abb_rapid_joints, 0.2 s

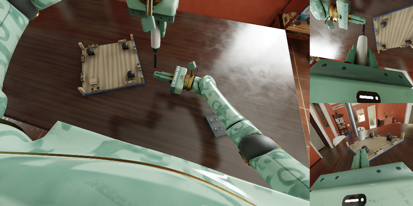R joints 41 4 -48 56 143 -65 93, 489 117 850, 0 100 0, 100 0 0, 3. L joints 94 33 -73 112 119 -127 120, 494 123 1054, 31 0 -95, 0 100 1, 30. Torso joints 309. Base. Camera 137 18 1323, 42 13 -90, 29 -96 0
T_ROB_R: MoveAbsJ [41.1,4.2,-48.1,56.2,142.9,-64.6,93.2], vmax, fine, tool0;
T_ROB_R: g_MoveTo 2.6;
T_ROB_L: MoveAbsJ [94.1,33.1,-72.8,112.5,119.0,-126.5,119.6], vmax, fine, tool0;
T_ROB_L: g_MoveTo 29.6;
Set_torso [308.7];
Set_base [0.0,0.0,0.0];

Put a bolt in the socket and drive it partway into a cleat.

T_ROB_R: g_MoveTo 5.5;
T_ROB_L: MoveAbsJ [93.7,33.3,-72.8,112.8,118.5,-126.3,119.6], vmax, fine, tool0;
T_ROB_L: g_MoveTo 0.0;
